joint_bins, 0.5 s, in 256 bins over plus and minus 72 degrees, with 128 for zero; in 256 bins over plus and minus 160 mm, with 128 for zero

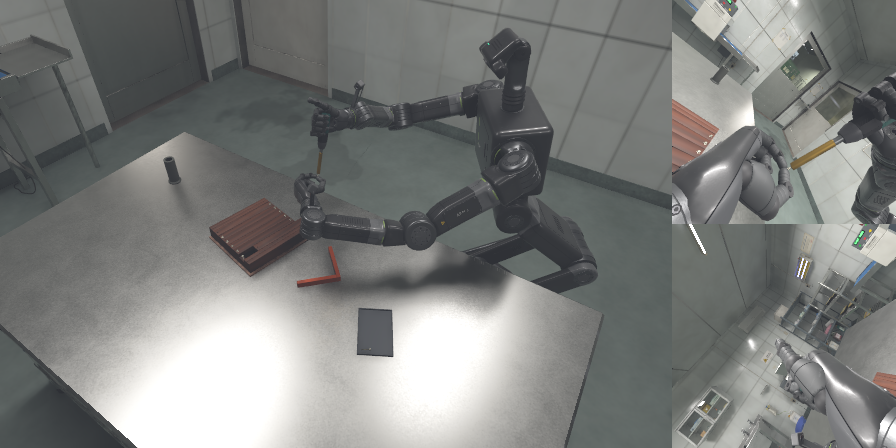R joints 78 8 -54 83 24 -15 127, 615 165 395, 0 97 23, 99 -3 12, 0, tips 65 95 80, 22 42 69, 5 41 70, -12 39 69, -29 46 72. L joints 67 20 -14 43 109 -85 7, 635 141 192, -45 -89 -8, -89 46 -1, 0, tips 17 -40 106, 19 -52 108, 6 -44 64, -10 -42 57, -22 -41 52. Torso joints 190. Base. Camera 507 1293 1059, 5 -73 -68, -100 -7 1

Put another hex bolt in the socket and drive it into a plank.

128 128 128 128 128 128 128 0 128 128 128 128 128 128 128 128 128 128 128 128 128 128 128 129 127 128 122 128 126 123 0 128 128 128 128 128 128 128 128 128 128 128 128 128 128 128 128 128 128 128
